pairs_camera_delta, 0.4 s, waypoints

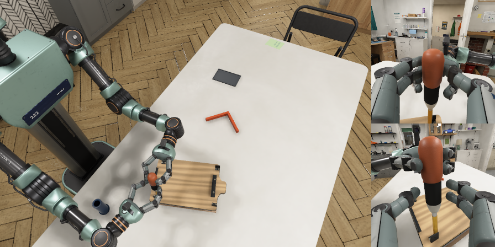R -123 236 910, 61 -65 45, 79 48 -38, 42, tips 0 -31 145, 12 29 147, -12 29 146. L -118 200 879, -31 77 -55, -95 -24 21, 26, tips 0 21 144, 12 -22 146, -12 -22 146. Base. Camera 1088, -5 -56 -83

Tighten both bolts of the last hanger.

R: position x=-1 y=-2 z=-3 grip=+1 thumb thumb_x=+0 thumb_y=-1 thumb_z=+0 index index_x=+0 index_y=+1 index_z=+0 middle middle_x=+0 middle_y=+1 middle_z=+0 | L: position x=-1 y=-3 z=-4 rotation rx=-0.1 ry=+0.0 rz=+0.0 grip=-15 thumb thumb_x=+0 thumb_y=-31 thumb_z=-16 index index_x=+0 index_y=+26 index_z=-11 middle middle_x=+0 middle_y=+26 middle_z=-10 | base forward=+0 left=+0 turn_left=+0.0
